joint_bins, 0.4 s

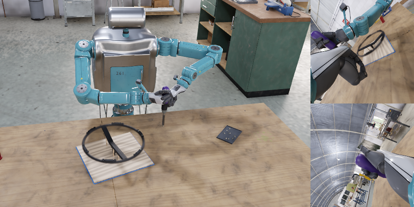R joints 74 10 -78 85 118 24 47, 577 166 343, -1 92 40, 100 2 -2, 0, tips 65 96 78, 21 30 78, 5 27 64. L joints 95 71 -92 126 83 -33 1, 467 171 173, 15 -21 -97, -55 79 -26, 0, tips 18 -42 106, 19 -52 107, 7 -46 63. Torso joints 236. Base. Camera 1862 -291 1093, -82 23 -52, 24 97 5

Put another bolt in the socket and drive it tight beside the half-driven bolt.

128 126 127 127 129 128 127 0 128 128 128 128 128 128 128 128 128 128 129 128 127 131 129 125 0 128 128 128 128 128 128 128 128 128 128 129 59 128
